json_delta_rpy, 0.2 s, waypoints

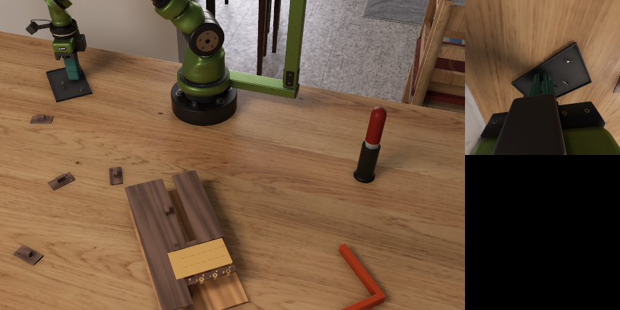R -2 -378 21, 0 0 -100, 95 32 0, 6. Camera 1050 395 856, -70 -21 -68, -29 96 1

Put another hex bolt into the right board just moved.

{"arm": {"position": {"x": -4.2, "y": -3.4, "z": 1.0}, "rotation": {"roll": 0.0, "pitch": 0.0, "yaw": -2.5}, "grip": 0.00}}
